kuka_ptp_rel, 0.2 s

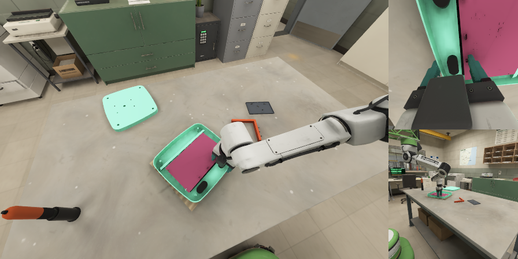R joints 62 78 -131 134 50 -72 -36, 656 -9 802, 1 0 -100, 87 49 1, 69. Torso joints 451. Base. Head -20 56. Camera 509 171 1360, 52 -19 -83, -34 -94 0

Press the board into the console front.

GRIP(80.2)
